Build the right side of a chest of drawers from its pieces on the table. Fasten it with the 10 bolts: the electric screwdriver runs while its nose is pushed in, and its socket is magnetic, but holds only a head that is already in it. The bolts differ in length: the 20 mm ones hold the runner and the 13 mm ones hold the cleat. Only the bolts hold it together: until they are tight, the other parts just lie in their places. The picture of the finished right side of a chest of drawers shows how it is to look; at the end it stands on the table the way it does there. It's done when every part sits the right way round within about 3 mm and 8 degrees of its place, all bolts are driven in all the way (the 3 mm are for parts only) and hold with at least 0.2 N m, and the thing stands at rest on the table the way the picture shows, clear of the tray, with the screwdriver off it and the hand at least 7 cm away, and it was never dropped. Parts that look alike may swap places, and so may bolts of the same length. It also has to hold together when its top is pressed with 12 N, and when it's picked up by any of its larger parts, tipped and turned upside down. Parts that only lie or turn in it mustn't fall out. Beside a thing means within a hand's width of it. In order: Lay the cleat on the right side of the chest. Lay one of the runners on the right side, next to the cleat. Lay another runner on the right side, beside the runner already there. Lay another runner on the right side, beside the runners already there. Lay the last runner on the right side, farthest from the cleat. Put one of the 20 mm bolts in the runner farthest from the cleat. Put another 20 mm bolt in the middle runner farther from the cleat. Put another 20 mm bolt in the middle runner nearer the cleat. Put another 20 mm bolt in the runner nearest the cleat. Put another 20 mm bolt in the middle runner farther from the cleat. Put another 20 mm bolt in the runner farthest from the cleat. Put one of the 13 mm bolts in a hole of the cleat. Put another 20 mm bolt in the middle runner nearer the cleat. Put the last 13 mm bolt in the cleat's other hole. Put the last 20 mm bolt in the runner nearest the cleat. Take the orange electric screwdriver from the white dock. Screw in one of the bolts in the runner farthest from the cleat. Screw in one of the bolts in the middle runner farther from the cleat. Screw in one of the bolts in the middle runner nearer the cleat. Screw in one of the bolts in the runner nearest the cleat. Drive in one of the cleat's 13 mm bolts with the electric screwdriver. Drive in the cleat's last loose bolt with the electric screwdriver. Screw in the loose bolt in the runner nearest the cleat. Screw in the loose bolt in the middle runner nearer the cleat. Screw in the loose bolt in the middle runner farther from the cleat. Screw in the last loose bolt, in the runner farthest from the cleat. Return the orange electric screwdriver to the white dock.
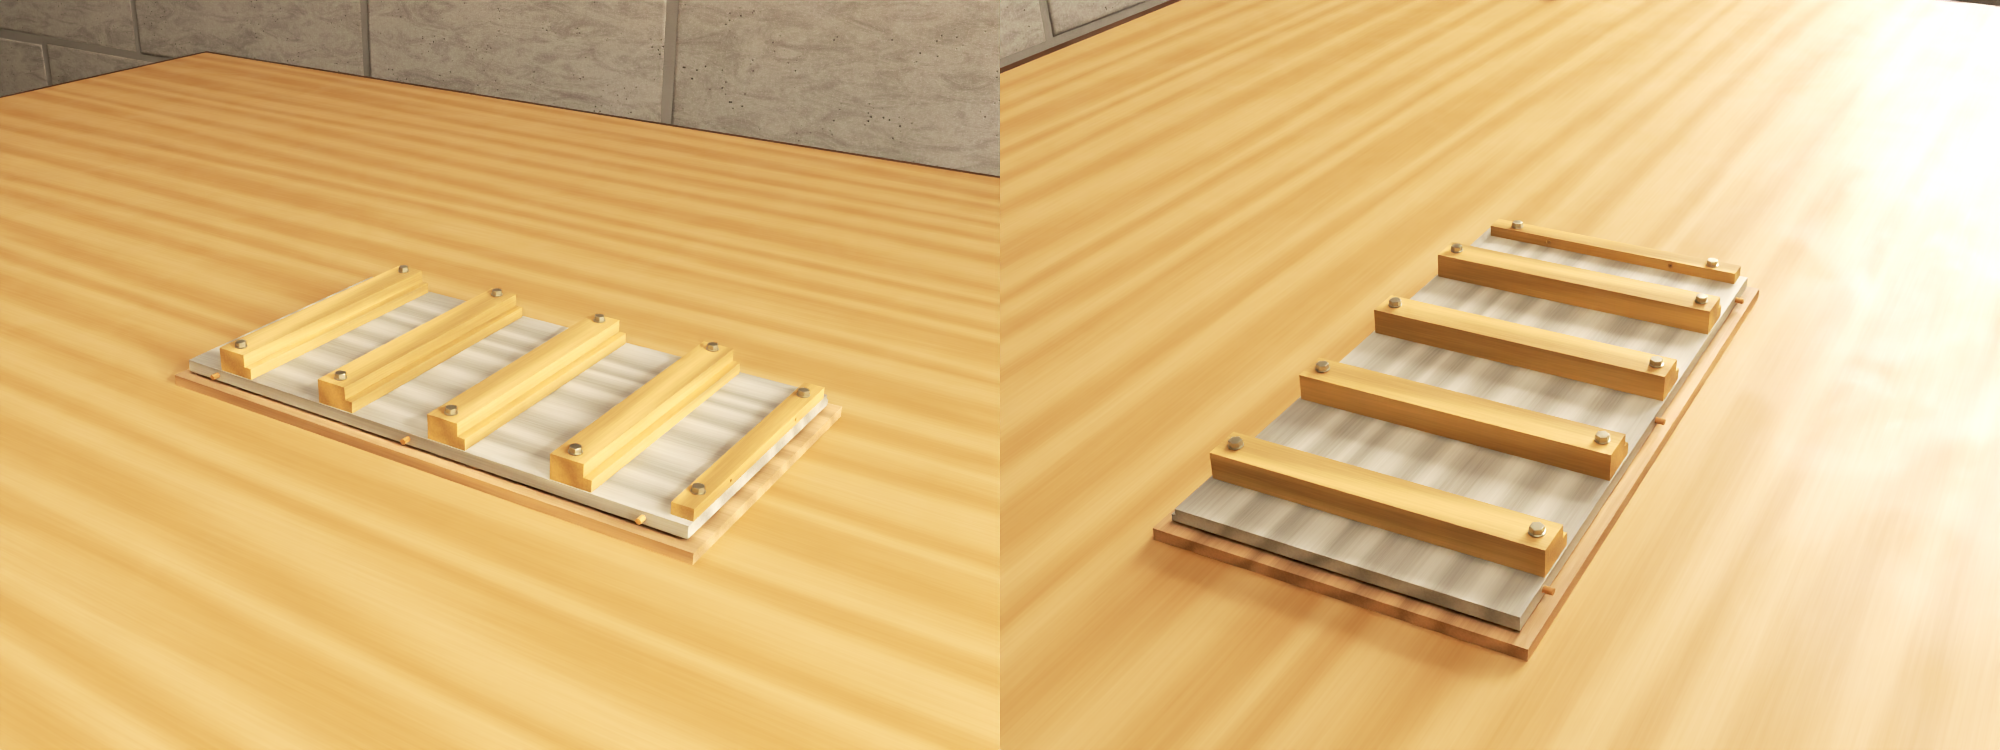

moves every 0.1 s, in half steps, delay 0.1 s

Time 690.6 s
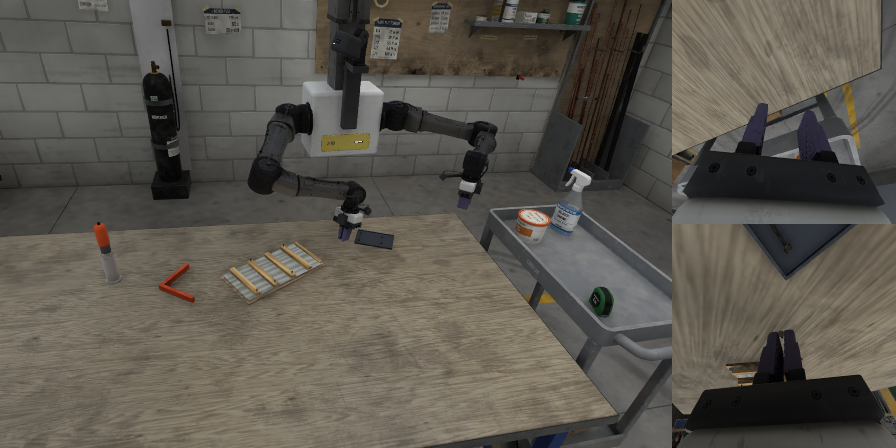C532 R517734585488598482574497432006e441668583 L637705613500600500545500589039e666661689

R410496464511538481500
R410496464511538481500
R411498462510538480500
R411498462508540479500e400486554
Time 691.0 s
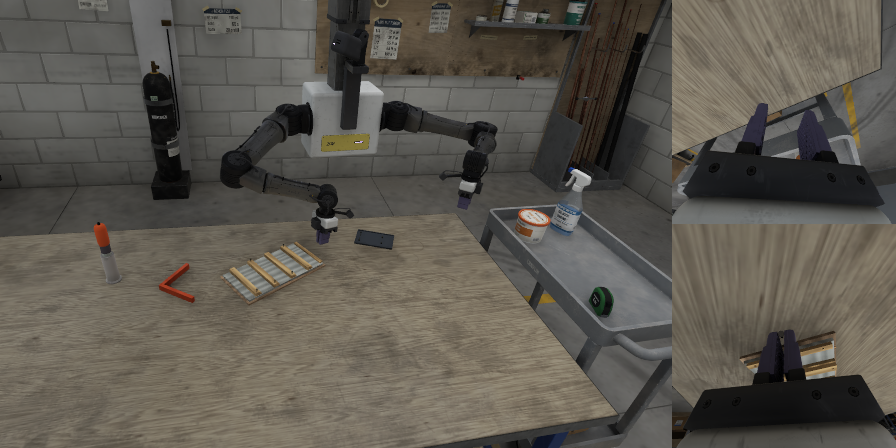C532 R498733577499600493551495414006e416668592 L637705613500600500545500589039e666661689

R408496463505540480500
R407494460504540479500
R409496461502540478500
R410498460500542477500
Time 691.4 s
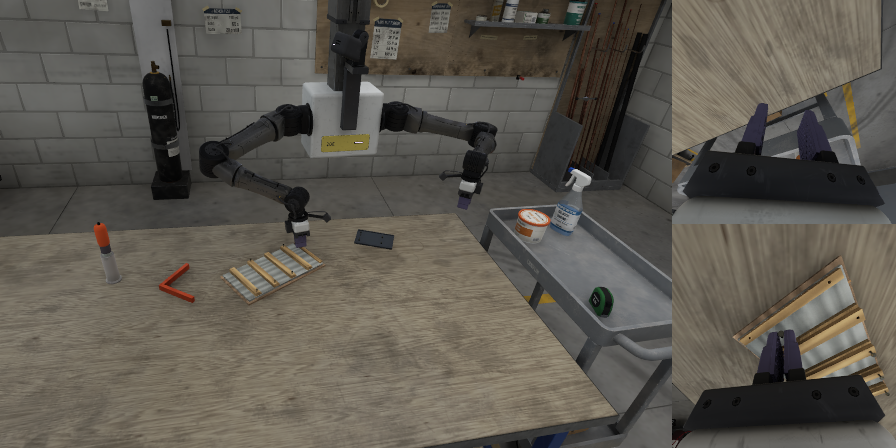C532 R478732569513599495522492403006e398665605 L637705613500600500545500589039e666661689

R410498460500542477500
R410496460498542476500
R408494459496542476500
R408494459496544476500
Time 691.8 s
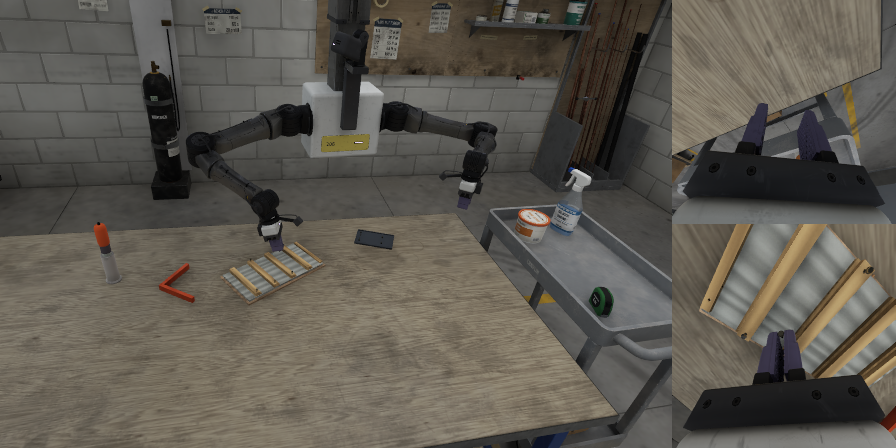C532 R459731561528595488490490401006e386663619 L637705613500600500545500589039e666661689

R409494457495544478500
R408496456492544479500
R409496457490542478500
R413498459490542478500
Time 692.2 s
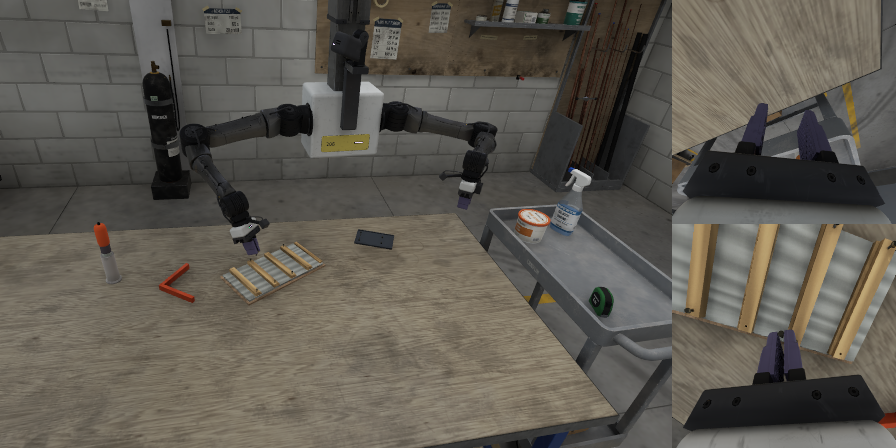C532 R439730551537589473458490410006e379660629 L637705613500600500545500589039e666661689

R424504463491538483500
R442510468491528488500
R465514477495518492500
R485516486498510496500
